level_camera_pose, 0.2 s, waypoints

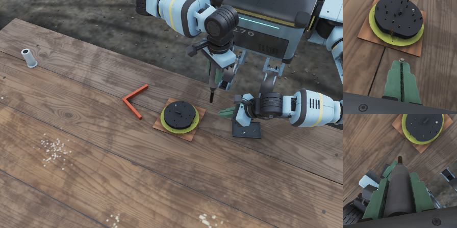R 119 742 677, 0 100 0, -52 0 85, 31. L 171 959 677, -65 68 32, 36 -9 93, 2. Base. Camera 1068, -2 82 58, 100 3 0
R530686419500600500448500585031 L543740419435568532536491593002 B500500500

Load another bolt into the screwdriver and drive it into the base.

R530685419499600500448500585000 L539736419426556537540494591000
